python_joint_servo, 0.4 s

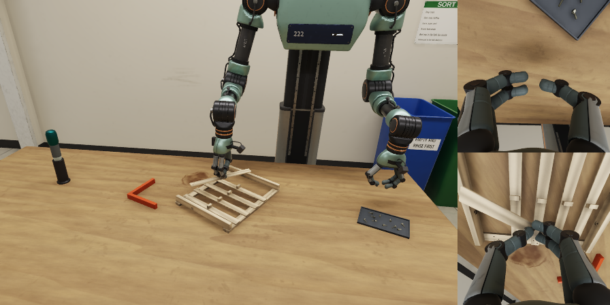R joints -6 13 97 13 -90 24, 383 -311 80, 1 -2 -100, 92 -38 1, 0, tips 0 -9 145, 12 5 146, -12 9 146. L joints -9 5 96 9 -92 97, 348 253 56, -8 -7 -99, 12 -99 6, 16, tips 0 17 130, 12 -16 131, -12 -16 130. Torso joints 864. Base. Camera 1302 -173 605, -90 -11 -43, -13 99 1
right.servo_j([-0.111, 0.233, 1.695, 0.221, -1.574, 0.421])
right.gripper.move(0.000)
right.move_thumb(0.000, -0.009, 0.145)
right.move_index(0.012, 0.005, 0.146)
right.move_middle(-0.012, 0.009, 0.146)
left.servo_j([-0.151, 0.090, 1.682, 0.158, -1.610, 1.699])
left.gripper.move(0.016)
left.move_thumb(0.000, 0.017, 0.130)
left.move_index(0.012, -0.016, 0.131)
left.move_middle(-0.012, -0.016, 0.130)
torso.move(0.864)
base.move(0.000, 0.000, 0.000)

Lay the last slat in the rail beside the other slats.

right.servo_j([-0.111, 0.238, 1.692, 0.227, -1.572, 0.421])
right.move_thumb(0.000, -0.005, 0.143)
right.move_middle(-0.012, 0.002, 0.144)
left.servo_j([-0.151, 0.085, 1.683, 0.151, -1.612, 1.699])
base.move(-0.002, 0.019, 0.000)
